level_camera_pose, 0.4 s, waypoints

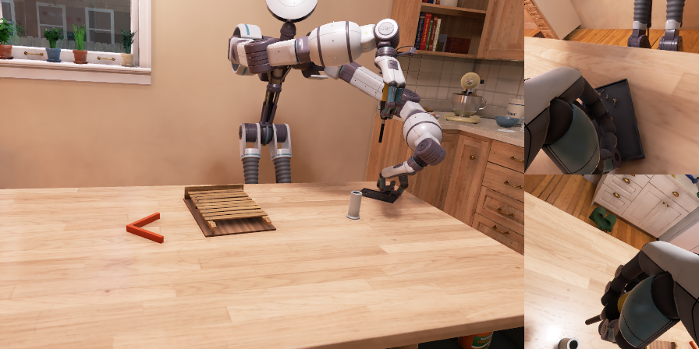R 414 158 1342, -7 99 13, 3 13 -99, 19, tips 22 39 153, 34 78 154, 9 80 154. L 562 527 1590, 5 98 17, 95 0 -32, 0, tips 24 -49 133, 28 -65 135, 9 -54 80. Base. Camera 539, 2 29 96, 100 -8 0
R603539585493599513503513401019t500500500i500500500m500500500 L640632647505598517595500468000t500500500i500500500m500500500 B500500500

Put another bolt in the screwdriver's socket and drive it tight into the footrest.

R603539585493599513503513401005t500523492i498492497m500486494 L640631648505598517595500468000t500496498i500503499m500499499
